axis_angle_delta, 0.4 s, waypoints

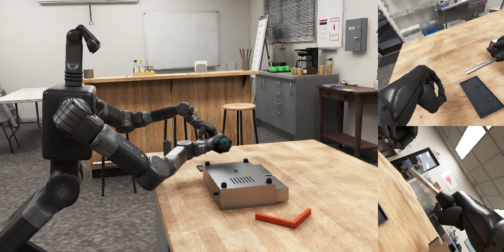R 666 96 862, 85 -10 -52, 51 40 76, 0, tips 37 64 103, 19 34 73, 6 33 73, -8 28 71, -20 27 70. L 614 306 838, 1 -38 -92, -100 -1 0, 0, tips 19 -40 106, 19 -52 108, 7 -45 63, -10 -43 56, -22 -42 51. Base. Camera 179 -1571 1303, 17 97 -19, 98 -18 -4

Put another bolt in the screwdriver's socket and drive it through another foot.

right position: -0.4 3.8 -1.6; rotation: 0.90 0.11 0.42 6.5; thumb: -0.2 1.0 -0.6; index: 0.2 1.0 -2.2; middle: -0.1 1.1 -2.1; ring: -0.2 1.4 -2.5; little: -0.2 1.4 -2.3
left position: 0.0 0.0 -0.1; rotation: 0.46 0.27 -0.85 0.1; thumb: 0.2 -1.8 -1.3; index: 0.4 1.7 -1.2; middle: 0.0 0.0 0.0; ring: 0.0 0.0 0.0; little: 0.0 0.0 0.0
base: 0.0 0.0 0.0
